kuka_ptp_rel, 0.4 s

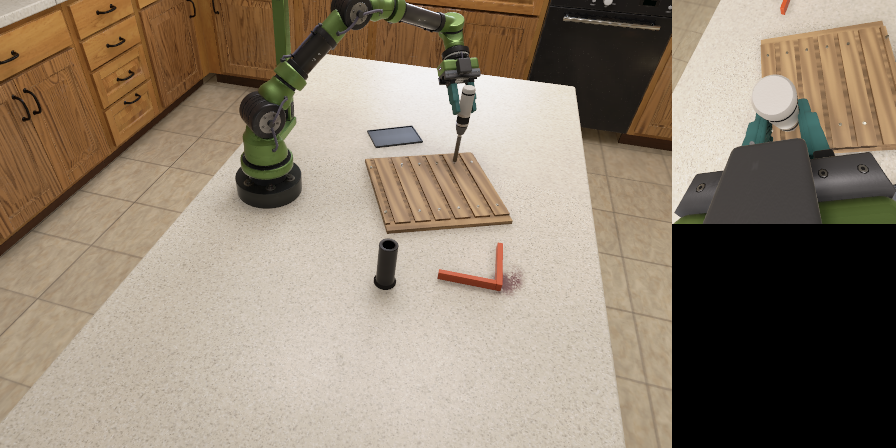R joints -48 45 -3 66 -74 105 83, 448 250 182, 34 -63 -70, -88 -47 -1, 33. Camera 465 -930 772, -22 72 -66, 95 30 1

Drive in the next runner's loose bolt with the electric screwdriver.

PTP_REL {A1 0.09, A2 0.29, A3 0.08, A4 0.12, A5 0.13, A6 -0.42, A7 0.47}
GRIP(23.3)
